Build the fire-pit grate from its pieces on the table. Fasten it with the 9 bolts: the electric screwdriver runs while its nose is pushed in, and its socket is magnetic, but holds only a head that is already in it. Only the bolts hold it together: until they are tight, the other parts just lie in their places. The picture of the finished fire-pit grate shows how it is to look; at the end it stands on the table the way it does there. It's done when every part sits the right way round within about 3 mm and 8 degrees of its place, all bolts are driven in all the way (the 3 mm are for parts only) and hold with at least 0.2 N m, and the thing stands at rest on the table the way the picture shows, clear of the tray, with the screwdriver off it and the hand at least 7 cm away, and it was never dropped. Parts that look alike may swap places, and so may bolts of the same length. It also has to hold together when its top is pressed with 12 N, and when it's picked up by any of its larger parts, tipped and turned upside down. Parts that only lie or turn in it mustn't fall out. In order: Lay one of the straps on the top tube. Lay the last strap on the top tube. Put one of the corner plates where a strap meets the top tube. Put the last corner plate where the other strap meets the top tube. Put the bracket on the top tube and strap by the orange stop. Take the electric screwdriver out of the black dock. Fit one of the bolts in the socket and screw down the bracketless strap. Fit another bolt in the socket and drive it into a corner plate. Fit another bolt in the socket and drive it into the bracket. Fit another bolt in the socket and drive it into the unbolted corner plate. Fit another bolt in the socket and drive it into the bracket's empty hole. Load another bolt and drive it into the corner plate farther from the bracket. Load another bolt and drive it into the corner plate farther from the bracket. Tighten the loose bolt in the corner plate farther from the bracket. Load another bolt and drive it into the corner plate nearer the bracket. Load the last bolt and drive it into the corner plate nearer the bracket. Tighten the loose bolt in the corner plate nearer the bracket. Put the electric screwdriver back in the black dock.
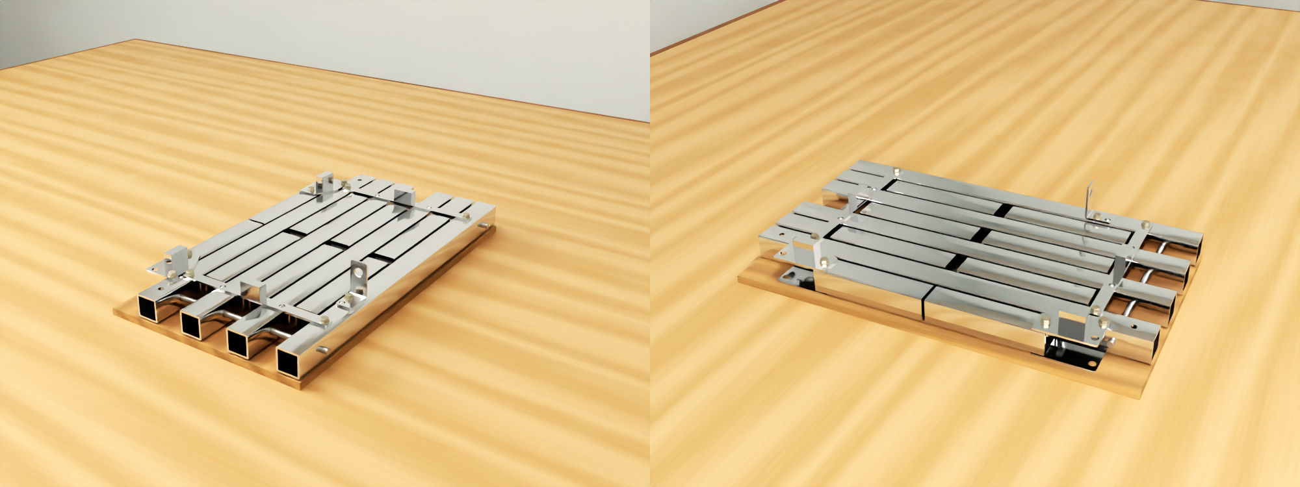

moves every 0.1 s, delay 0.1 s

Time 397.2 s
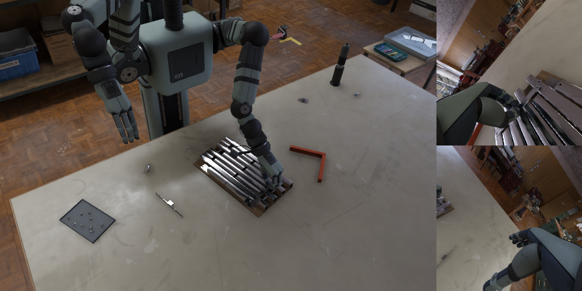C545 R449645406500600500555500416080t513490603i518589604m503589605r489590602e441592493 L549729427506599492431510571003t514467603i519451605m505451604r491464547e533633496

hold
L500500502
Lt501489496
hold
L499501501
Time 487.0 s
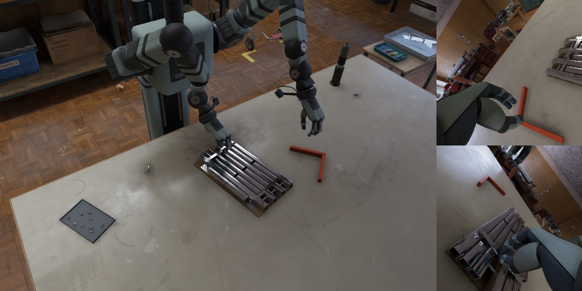C545 R510727467507599492572489432003t514534603i520550605m506549604r491536547e475623466 L582703466499600500445499583022t512478604i519444606m505443605r492466555e561609540

R497502501501497499500
R498503501
R499503501
hold
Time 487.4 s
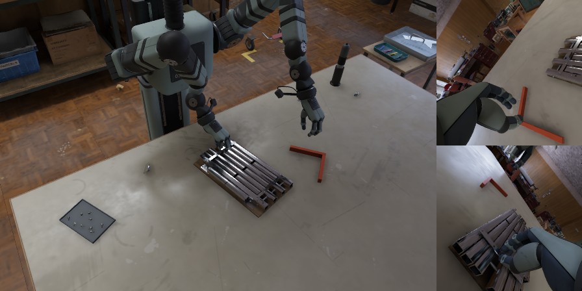C545 R510728467508599493575489434003t514534603i520550605m506549604r491536547e475625463 L582703466499600500445499583022t512478604i519444606m505443605r492466555e561609540

R499500500
R499500500
R499500501
hold
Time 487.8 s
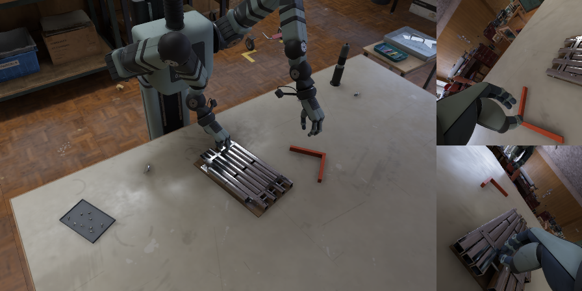C545 R510729467508599493574489434003t514534603i520550605m506549604r491536547e475625463 L582703466499600500445499583022t512478604i519444606m505443605r492466555e561609540

R498500501
hold
R498500500
R499500500
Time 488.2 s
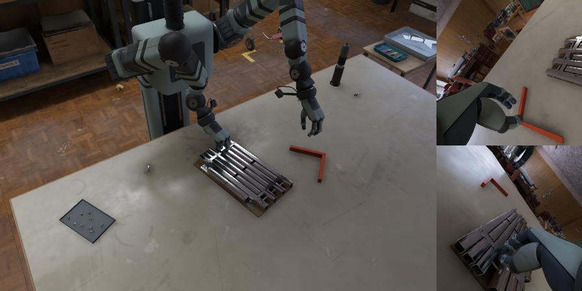C545 R510729467508599493574489434003t514534603i520550605m506549604r491536547e475626463 L582703466499600500445499583022t512478604i519444606m505443605r492466555e561609540

hold
R500501501t500510497i499493498m499494498
hold
R499501501
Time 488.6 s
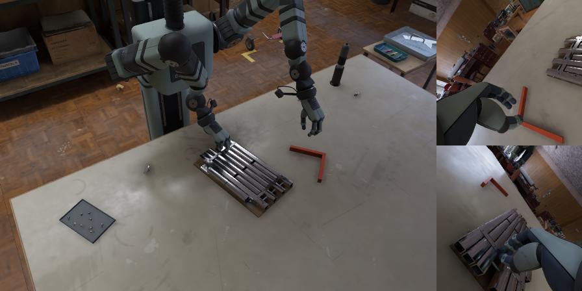C545 R510729467508599493574489434000t513536603i519548605m505547604r491536547e475626463 L582703466499600500445499583022t512478604i519444606m505443605r492466555e561609540

Rt501508497i499495498m500495498
hold
hold
Rt501509496
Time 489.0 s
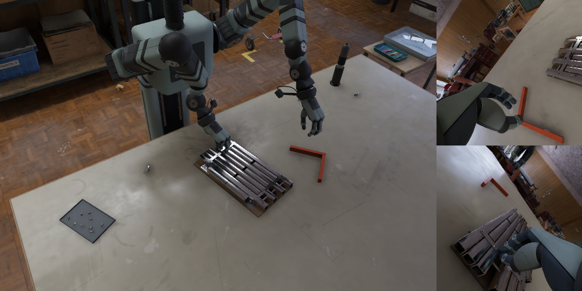C545 R510729467508599493574489434000t513536603i519547604m505547604r491536547e475626463 L582703466499600500445499583022t512478604i519444606m505443605r492466555e561609540

Ri500495499
hold
hold
Ri499495498
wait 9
Rt501509497
hold
hold
hold
Ri499494498
hold
hold
Rm500495499
hold
hold
Rt501510496
hold
Ri499494498
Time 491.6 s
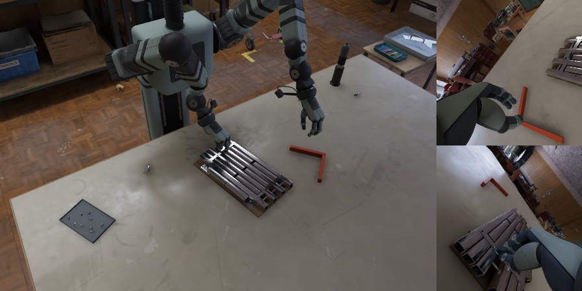C545 R510729467508599493574489434000t514536603i520546605m506545604r491536547e475626463 L582703466499600500445499583022t512478604i519444606m505443605r492466555e561609540

Rt500510496i499494498m499495498
hold
hold
hold
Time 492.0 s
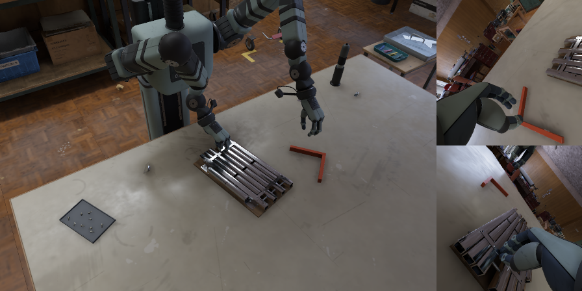C545 R510729467508599493574489434000t513537603i520546605m505546605r491536547e475626463 L582703466499600500445499583022t512478604i519444606m505443605r492466555e561609540

Rt501510496
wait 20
R498500500
R498497500
R497494500
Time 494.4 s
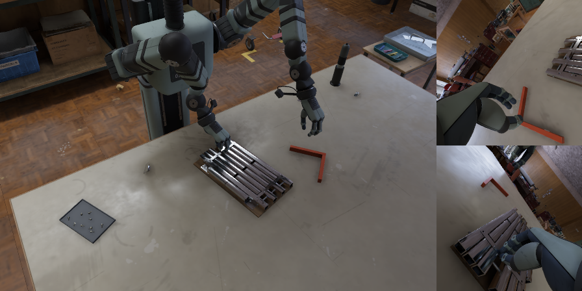C545 R510729467508599493574490434000t513537603i520546605m505546605r491536547e475626463 L583703466499600500445499583022t512478604i519444606m505443605r492466555e561609540

Rm500494497
R498497501
hold
hold
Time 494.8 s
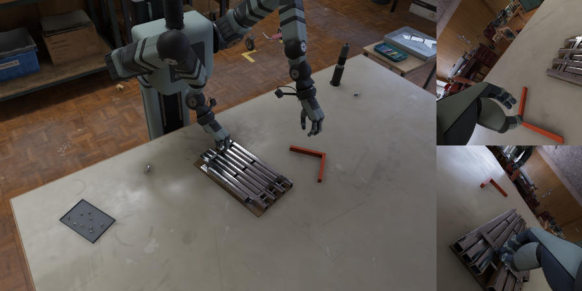C545 R509728467508599493574490434000t513537603i520545605m506546605r491536547e474624463 L582703466499600500445499583022t512478604i519444606m505443605r492466555e561609540

hold
hold
hold
Rt502510496
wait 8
Rt502511496
hold
hold
hold
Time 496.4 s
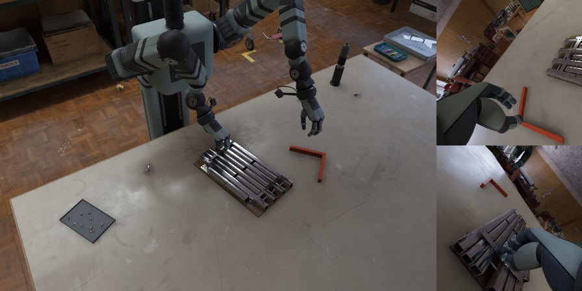C545 R509728467508599493574489434000t513537603i520545605m506546605r491536547e474624463 L582703466499600500445499583022t512478604i519444606m505443605r492466555e561609540

hold
Rm499493496
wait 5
Rt503511495
hold
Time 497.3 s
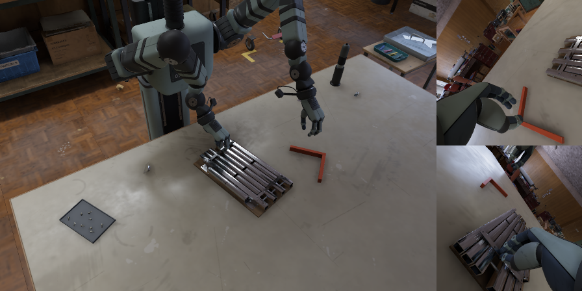C545 R509728467508599493574489434000t513537603i520545605m505546605r491536547e474624463 L582703466499600500445499583022t512478604i519444606m505443605r492466555e561609540

hold
hold
hold
hold
hold
hold
hold
Ri499495498
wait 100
R500499500499501499500
R500500501497502499500
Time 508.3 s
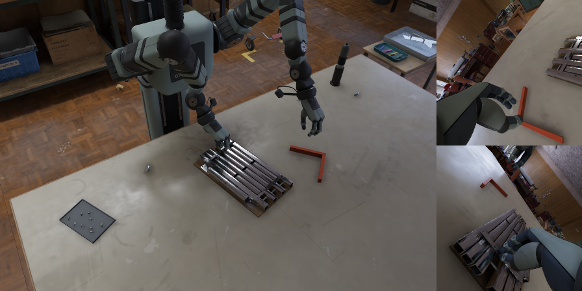C545 R510728467508599492574489434000t513537603i520546605m505546605r491536547e475624464 L582703466499600500445499583022t512478604i519444606m505443605r492466555e561609540

R501500501497502499500e509506507
R501500502497502499500e507508502
R500501501
R499502501e502509495
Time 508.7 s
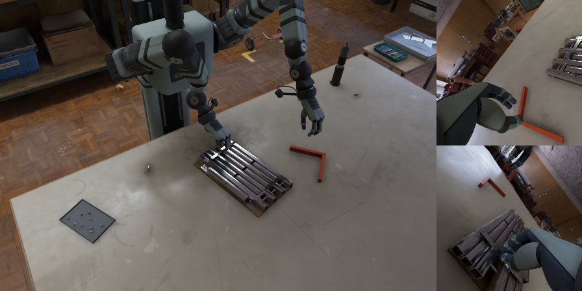C545 R510728468509599489572486432000t514537603i520546605m505546605r491536547e478627466 L582703466499600500445499583022t512478604i519444606m505443605r492466555e561610540

R499502500
hold
hold
Ri499496498
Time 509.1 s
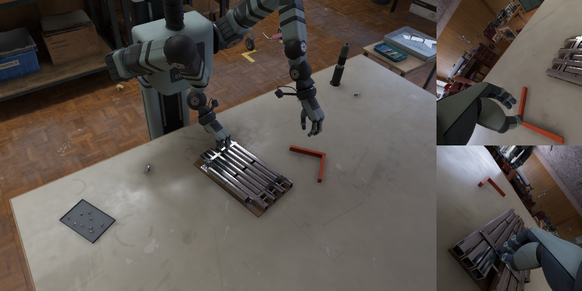C545 R510729468509599488572485432000t514537603i520546605m505546605r491536547e479628465 L582703466499600500445499583022t512478604i519444606m505443605r492466555e561609540

R498500501
hold
R498500501
R498500500
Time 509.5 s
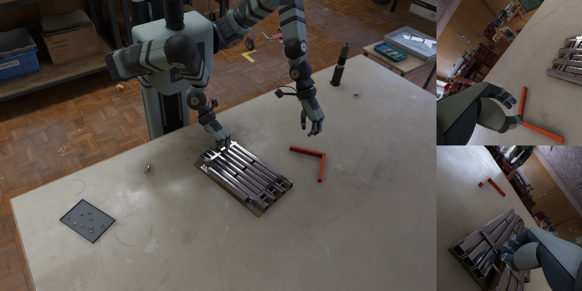C545 R510729468509599488572485432000t514537603i520546605m505546605r491536547e479629465 L582703466499600500445499583022t512478604i519444606m505443605r492466555e561609540

hold
R499500499
hold
R500500500
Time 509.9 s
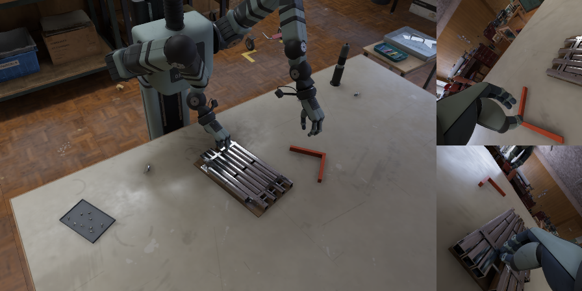C545 R510729467509599488572486432000t514537603i520546605m505546605r491536547e478629465 L582703466499600500445499583022t512478604i519444606m505443605r492466555e561610540

R500500501
R500500502
hold
R499500501
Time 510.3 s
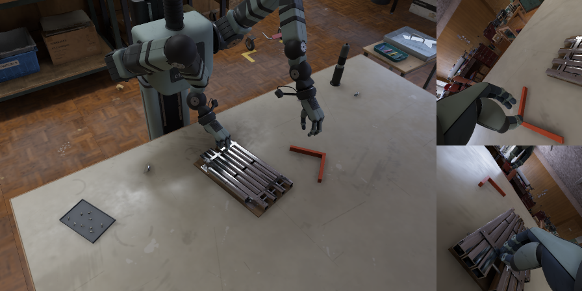C545 R510729468509599488572486432000t514537603i520546605m505546605r491536547e479629465 L582703466499600500445499583022t512478604i519444606m505443605r492466555e561610540

R499501500
hold
R499501500t503512495
hold
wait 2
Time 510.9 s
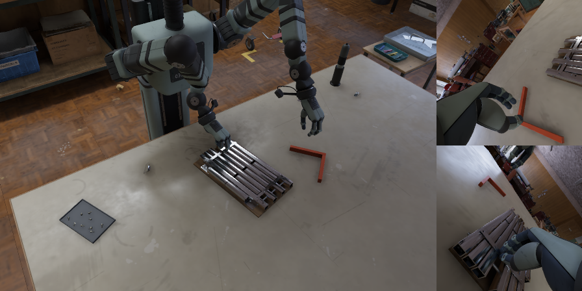C545 R510729468509599488572485432000t514537603i520546605m505546605r491536547e479629465 L582703466499600500445499583022t512478604i519444606m505443605r492466555e561610540

hold
hold
hold
hold
hold
hold
hold
hold
hold
hold
Rt502512495
Ri499496499
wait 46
R499500500
R499497500
R499494500
hold
hold
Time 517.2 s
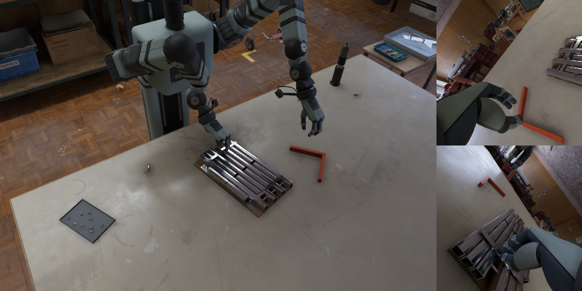C545 R510727467509599488572486432000t514537603i520546605m505546605r491536547e478627465 L583703466499600500445499583022t512478604i519444606m505443605r492466555e561610540

hold
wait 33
Rt501512495
hold
hold
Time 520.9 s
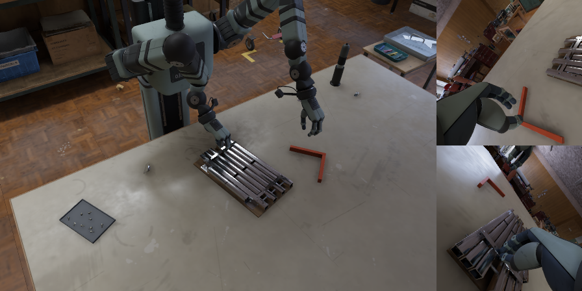C545 R510727467509599488572486432000t514537603i520546605m505546605r491536547e478627465 L582703466499600500445499583022t512478604i519444606m505443605r492466555e561609540

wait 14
Rm500493497
hold
hold
Ri498495498
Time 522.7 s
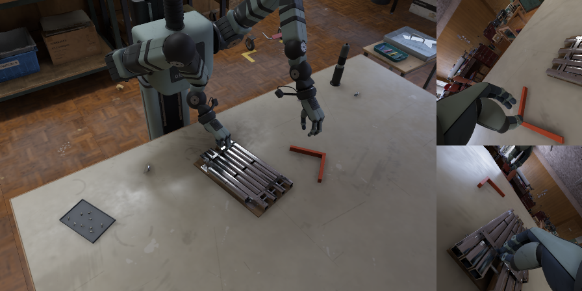C545 R510727467509599488572486432000t514538603i520546605m506547605r491536547e478627465 L582703466499600500445499583022t512478604i519444606m505443605r492466555e561609540

hold
hold
Ri499495498m499492496
hold
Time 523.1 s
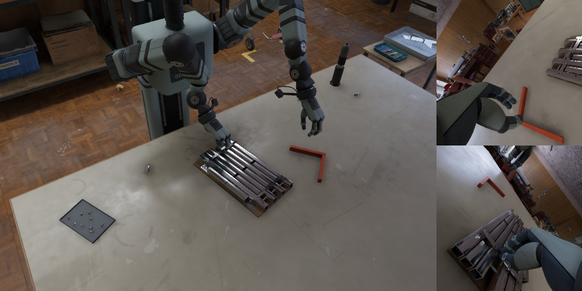C545 R510727467509599488572486432000t513538603i519546605m506547605r491536547e478627465 L582703466499600500445499583022t512478604i519444606m505443605r492466555e561609540

Rt502511495
hold
hold
hold
hold
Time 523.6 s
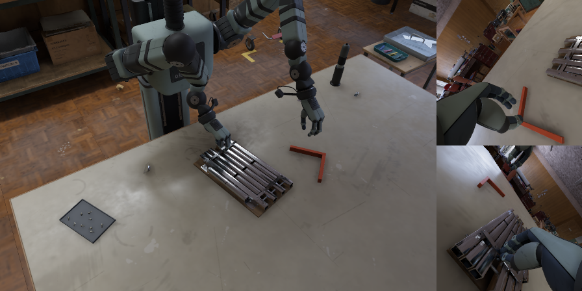C545 R510727467509599488572486432000t513538603i519546605m506547605r491536547e478627465 L582703466499600500445499583022t512478604i519444606m505443605r492466555e561609540

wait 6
Rm499492495
hold
hold
hold
hold
hold
Rm499491495
hold
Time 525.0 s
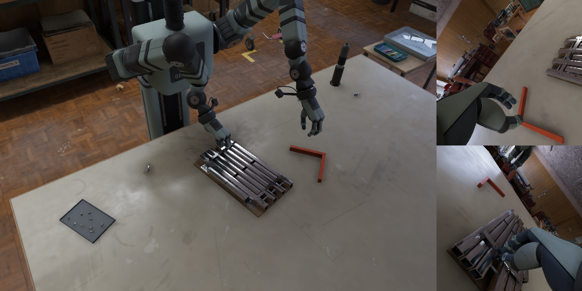C545 R510727467509599488572486432000t513538603i519546605m506547605r491536547e478627465 L582703466499600500445499583022t512478604i519444606m505443605r492466555e561609540

hold
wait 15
Rt503510496
hold
hold
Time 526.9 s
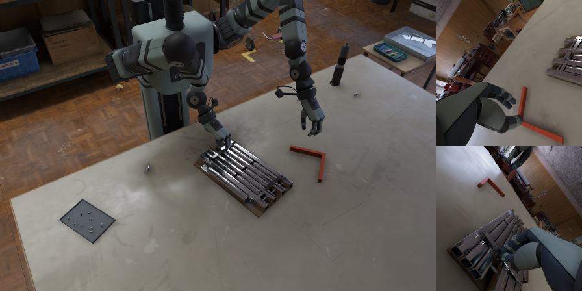C545 R510727467509599488572486432000t513538603i519546605m505547605r491536547e478627465 L582703466499600500445499583022t512478604i519444606m505443605r492466555e561609540

hold
Rm499491495
hold
hold
hold
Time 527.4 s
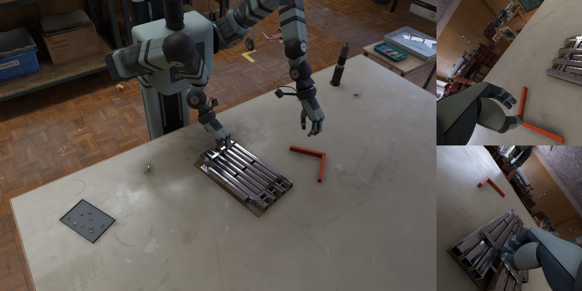C545 R510727467509599488572486432000t513538603i519546605m505546605r491536547e478627465 L582703466499600500445499583022t512478604i519444606m505443605r492466555e561609540

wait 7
Rt502511495
hold
hold
hold
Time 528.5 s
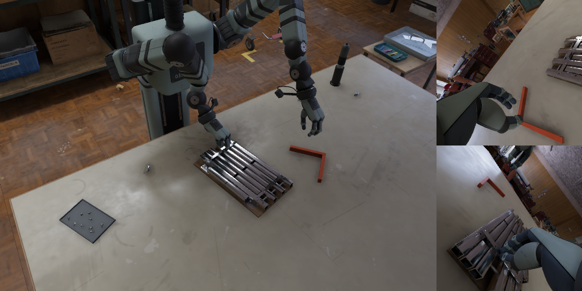C545 R510727467509599488572486432000t513538603i519546605m505546605r491536547e478627465 L582703466499600500445499583022t512478604i519444606m505443605r492466555e561609540

Rt502510496
hold
hold
Ri500496499
hold
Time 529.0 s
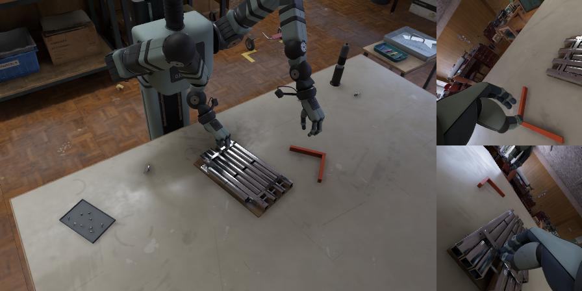C545 R510727467509599488572486432000t513538603i520547605m505546605r491536547e478627465 L582703466499600500445499583022t512478604i519444606m505443605r492466555e561609540

hold
Ri499495498
hold
hold
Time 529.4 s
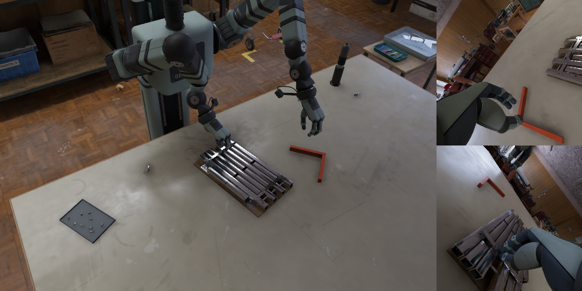C545 R510727467509599488572486432000t513538603i520547605m505546605r491536547e478627465 L582703466499600500445499583022t512478604i519444606m505443605r492466555e561609540

Rm500491495
hold
hold
hold
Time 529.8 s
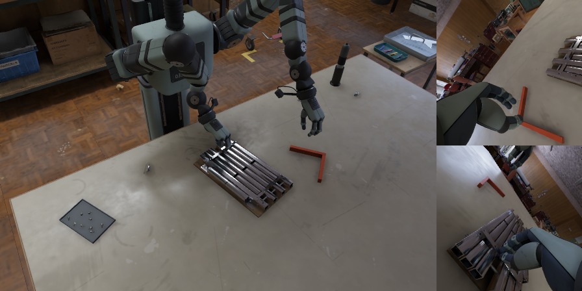C545 R510727467509599488572486432000t514538603i520546605m506546605r491536547e478627465 L582703466499600500445499583022t512478604i519444606m505443605r492466555e561609540

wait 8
R498500501499499500500
R498501502498498500500
R498501502498498500500
R498501502498499500500
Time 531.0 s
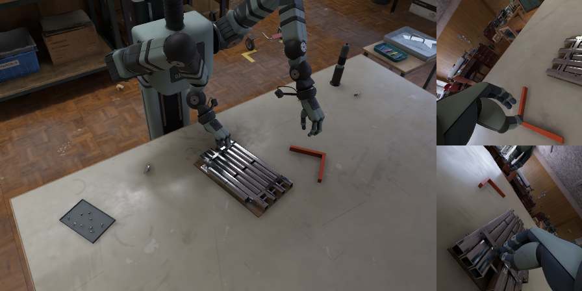C545 R510728468509599487574484434000t514538603i520546605m506546605r491536547e479628466 L582703466499600500445499583022t512478604i519444606m505443605r492466555e561609540

R498501501
R499502501
hold
R499501500
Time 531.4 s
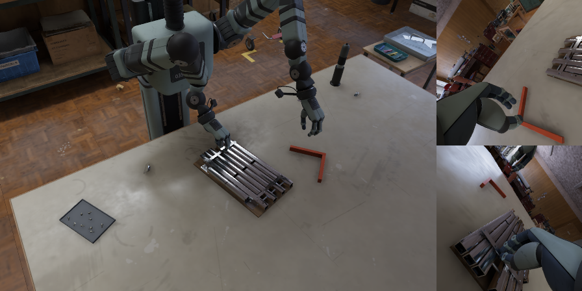C545 R510729468509599486574484435000t514538603i520546605m506546605r491536547e480629467 L582703466499600500445499583022t512478604i519444606m505443605r492466555e561609540

R499501501
hold
R498500501
hold
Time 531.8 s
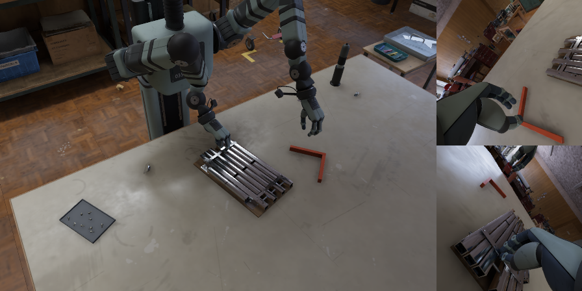C545 R510729468509599485574484435000t514538603i520546605m506547605r491536547e481629468 L582703466499600500445499583022t512478604i519444606m505443605r492466555e561610540

R497500500
R498501499
hold
hold
R500499501
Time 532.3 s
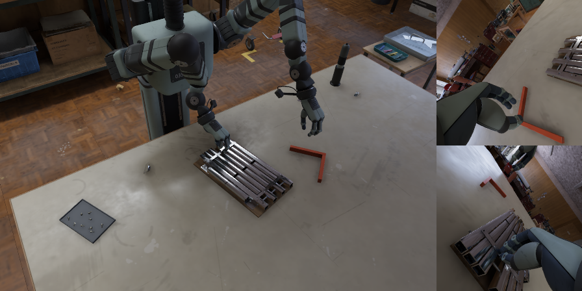C545 R510729468509599486574484435000t514538603i520546605m506546605r491536547e480629467 L582703466499600500445499583022t512478604i519444606m505443605r492466555e561610540

hold
R500499502
R500499503
R499499502
hold
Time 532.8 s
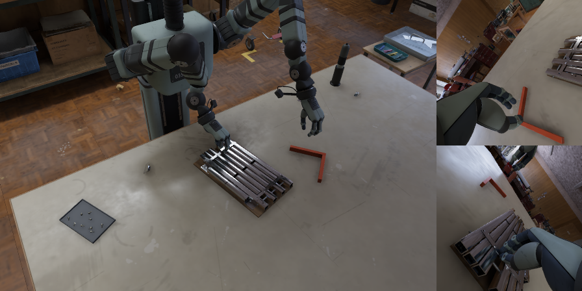C545 R510729468509599485574484434000t513538603i520546605m506546605r491536547e481629468 L582703466499600501445499583022t512478604i519444606m505443605r492466555e561609540

R498499501
R498500500
R499500500
R499501501
hold
